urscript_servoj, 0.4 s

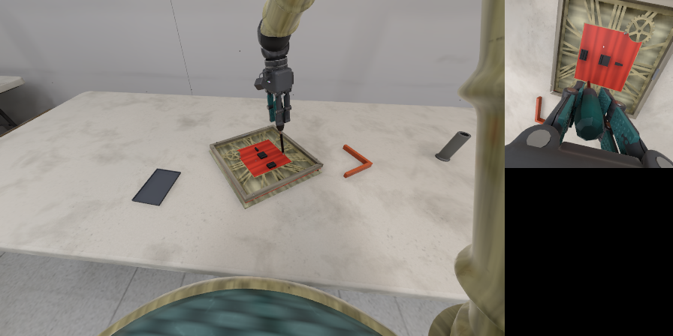R joints 155 -14 13 95 0 -65 74, 707 -20 942, -9 -16 -98, 83 53 -16, 27. Torso joints 406. Base. Head 6 44. Camera 132 9 1258, 71 8 -70, 11 -99 0
servoj([2.7068, -0.2507, 0.2227, 1.6542, -0.0015, -1.1376, 1.2936])
rq_move(194)
set_torso([0.406])
set_base([0.000, 0.000, 0.0000])
set_head([0.1090, 0.7754])

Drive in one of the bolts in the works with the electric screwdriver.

servoj([2.6974, -0.2131, 0.2581, 1.6581, -0.0562, -1.1351, 1.3387])
rq_move(252)
